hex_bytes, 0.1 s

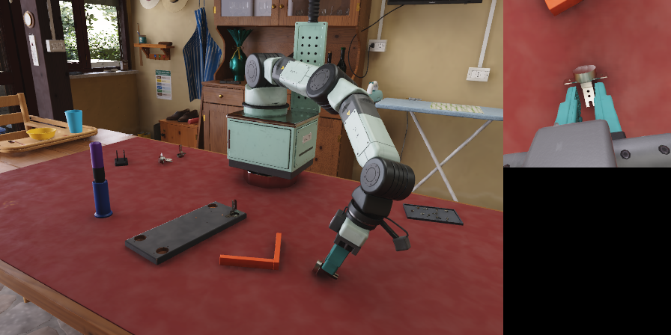R 182 447 675, -34 93 15, 39 0 92, 20. Camera 1240, 1 33 94, 100 -2 0

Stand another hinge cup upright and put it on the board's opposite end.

80180980F7FF828800C92
